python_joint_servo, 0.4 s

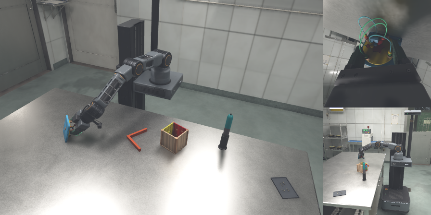R joints 102 76 43 -55 55 63, -200 -638 65, -71 -14 -69, 54 -73 -41, 67. Torso joints 480. Base. Camera 568 -1441 872, -27 80 -54, 94 35 5
arm.servo_j([1.773, 1.326, 0.747, -0.957, 0.961, 1.106])
arm.gripper.move(0.067)
torso.move(0.480)
base.move(0.000, 0.000, 0.000)

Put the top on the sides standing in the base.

arm.servo_j([1.759, 1.208, 0.814, -0.956, 0.994, 1.037])
arm.gripper.move(0.058)
